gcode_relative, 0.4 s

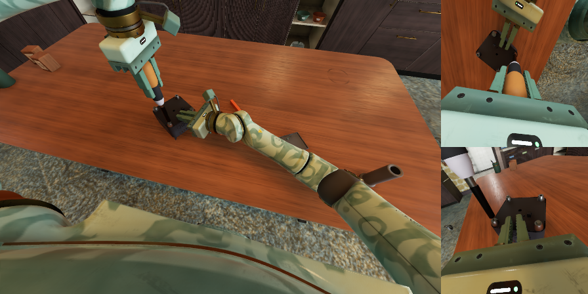R 483 228 94, 22 94 -27, 97 -22 1, 10. L 444 256 234, 0 0 -100, -100 0 0, 34. Base. Head 14 60. Camera 181 16 480, 48 12 -87, 24 -97 0

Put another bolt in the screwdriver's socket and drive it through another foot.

T1 G91 G1 X0.0 Y0.0 Z0.0 A0.0 B0.0 C0.0 S9.8
T2 G91 G1 X0.2 Y1.1 Z-0.9 A0.0 B0.0 C0.0 S0.4
